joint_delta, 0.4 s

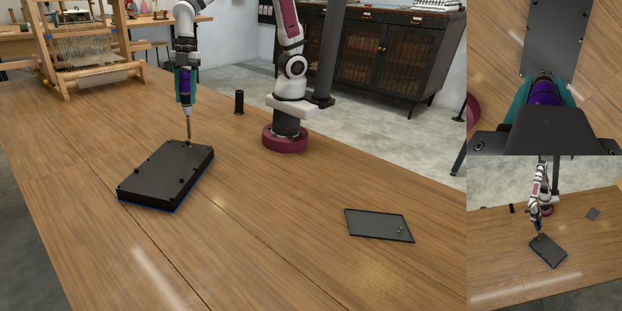R joints 29 11 112 -3 62 -91, 337 -131 215, 16 13 -98, 61 -79 0, 34. Camera 803 615 538, -57 -64 -52, -75 66 1

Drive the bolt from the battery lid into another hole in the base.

R500502507504489501466
